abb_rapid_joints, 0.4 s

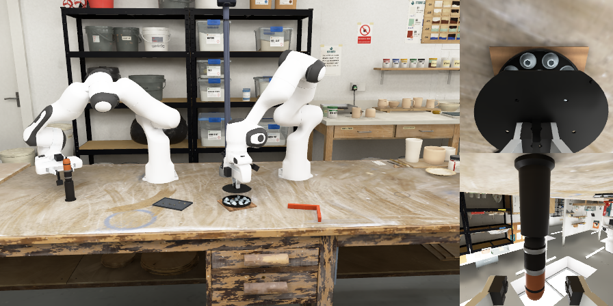R joints -35 53 -54 116 81 123 -167, 282 -769 121, 79 58 -20, -60 80 0, 55. L joints -4 27 44 133 -37 32 -179, 432 11 89, 0 0 -100, 93 37 0, 7. Camera 2013 -113 618, -97 6 -24, 6 100 0
T_ROB_R: MoveAbsJ [-35.2,53.2,-54.0,116.2,80.8,123.2,-166.8], vmax, fine, tool0;
T_ROB_R: g_MoveTo 55.4;
T_ROB_L: MoveAbsJ [-4.1,27.4,43.8,133.2,-37.4,31.9,-179.0], vmax, fine, tool0;
T_ROB_L: g_MoveTo 6.9;

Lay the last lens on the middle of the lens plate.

T_ROB_R: MoveAbsJ [-35.1,53.2,-54.0,116.2,80.8,123.0,-166.8], vmax, fine, tool0;
T_ROB_L: MoveAbsJ [-1.5,27.4,41.5,133.1,-40.3,31.1,-175.8], vmax, fine, tool0;
T_ROB_L: g_MoveTo 0.0;
